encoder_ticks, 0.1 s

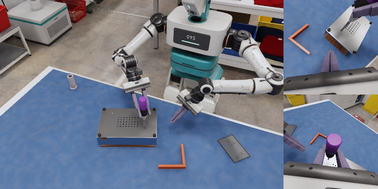R joints 59 27 -42 97 61 -77 1, 600 -46 219, 46 54 -71, 76 -65 0, 36. L joints 82 45 -87 111 -103 57 55, 499 68 125, 31 -44 -85, -28 -89 36, 2. Torso joints 320. Base. Camera 1268 360 1111, -61 -38 -70, -49 87 -5
2718,2359,1566,3151,2747,1177,2055,36,2977,2562,1053,3313,871,2697,2679,2,320,0,0,2048

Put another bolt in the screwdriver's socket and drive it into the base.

2715,2358,1563,3147,2746,1178,2053,0,2958,2526,1054,3282,868,2595,2522,0,321,0,0,2048
